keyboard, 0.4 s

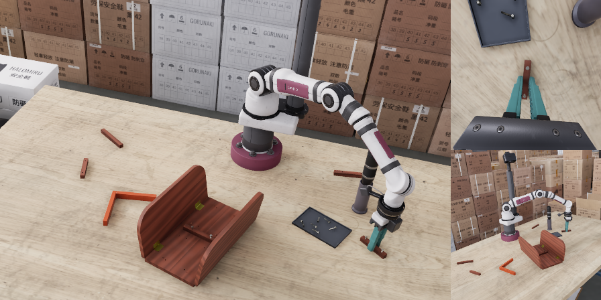R 500 1180 1200, -5 100 8, 79 -1 61, 12. Camera 1195, 4 59 81, 100 -7 0

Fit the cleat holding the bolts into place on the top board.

> a1 r8 x12
